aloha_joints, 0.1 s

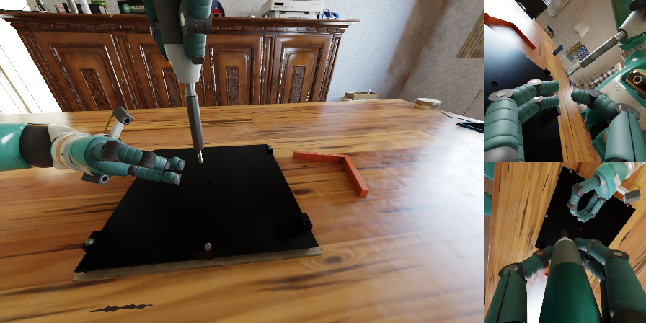R joints 108 33 -62 105 95 -100 66, 389 33 1009, 3 1 -100, 87 50 3, 23, tips 0 -22 145, 12 19 146, -12 18 146. L joints 52 55 -56 85 -21 69 -153, 398 77 862, -30 -95 -3, -66 18 73, 14, tips 0 16 130, 12 -15 131, -12 -15 130. Torso joints 442. Base. Camera 194 -6 1002, 84 -6 -54, -7 -100 0
[0.915, 0.959, -0.981, 1.485, -0.373, 1.198, -2.669, 0.11, 0.000, 0.016, 0.130, 0.012, -0.015, 0.131, -0.012, -0.015, 0.130, 1.884, 0.579, -1.076, 1.834, 1.664, -1.750, 1.149, 0.19, 0.000, -0.022, 0.145, 0.012, 0.019, 0.146, -0.012, 0.018, 0.146, 0.442, 0.000, 0.000, 0.000]

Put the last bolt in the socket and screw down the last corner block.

[0.914, 0.959, -0.981, 1.485, -0.373, 1.198, -2.669, 0.11, 0.000, 0.017, 0.130, 0.012, -0.015, 0.131, -0.012, -0.014, 0.130, 1.885, 0.579, -1.074, 1.833, 1.666, -1.751, 1.149, 0.07, 0.000, 0.001, 0.135, 0.012, -0.001, 0.138, -0.012, 0.002, 0.140, 0.443, 0.000, 0.000, -0.019]
